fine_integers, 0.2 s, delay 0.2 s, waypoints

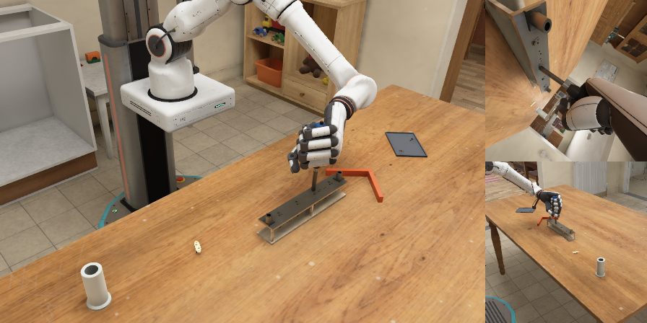R 666 -109 165, -47 -87 -18, 88 -44 -18, 0, tips 49 91 146, 29 59 91, 8 55 94, -14 50 86, -30 49 81. Base. Camera 1228 -779 717, -60 58 -55, 69 73 1
66594,-10885,16494,16660,12100,-15529,0,4942,9144,14556,2919,5867,9100,767,5512,9356,-1357,5030,8627,-3049,4865,8130,0,0,0

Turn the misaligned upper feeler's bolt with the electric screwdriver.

66780,-11191,16444,16311,12429,-15182,0,4863,9259,14505,2977,6665,8400,762,6311,8277,-1526,6118,7707,-3217,5566,7511,-3,5,-1
